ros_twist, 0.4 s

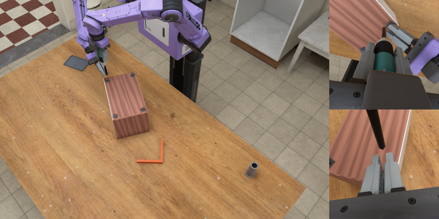R 458 -38 1002, 8 81 -58, 100 -9 2, 9. L 462 -13 1139, 0 0 -100, 17 -99 0, 31. Base. Camera 929 951 2122, -39 -44 -81, -74 67 0

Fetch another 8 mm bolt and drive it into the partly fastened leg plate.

right_twist: {linear: {x: -0.010, y: -0.085, z: 0.000}, angular: {x: -0.34, y: -0.97, z: 1.01}}
right_gripper: {position: 0.010}
left_twist: {linear: {x: 0.074, y: 0.145, z: 0.014}, angular: {x: 0.00, y: 0.00, z: -0.05}}
left_gripper: {position: 0.000}
cmd_vel: {linear: {x: 0.000, y: 0.000}, angular: {z: 0.000}}
